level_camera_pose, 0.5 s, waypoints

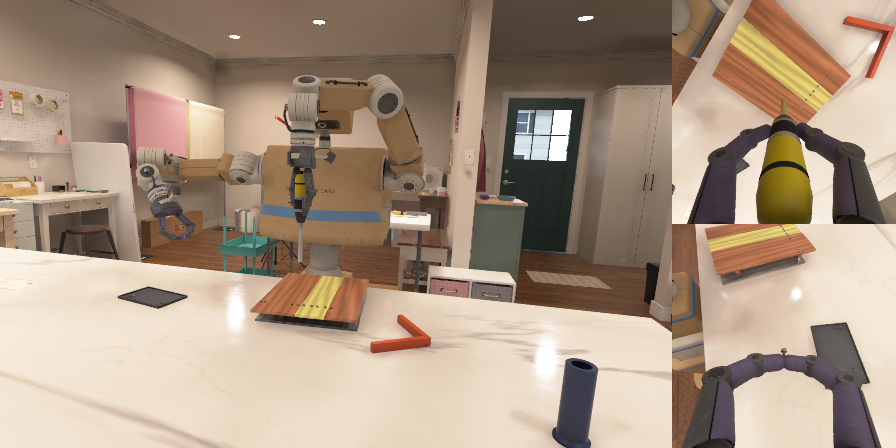R -435 246 1153, 57 73 -38, -56 1 -83, 0, tips 0 -7 129, 0 6 129. L -80 118 971, 0 100 -1, 51 0 -86, 25, tips 0 21 146, 0 -20 146. Base. Camera 378, 1 16 99, 100 -4 0
R391562538557573462444501417000t500500500i500500500 L480529493500600499551500414025t500500500i500500500 B500500500

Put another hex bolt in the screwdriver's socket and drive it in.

R435571515582538457453500412000t500501499i500497498 L479529493500600499551499414010t500478491i500534483
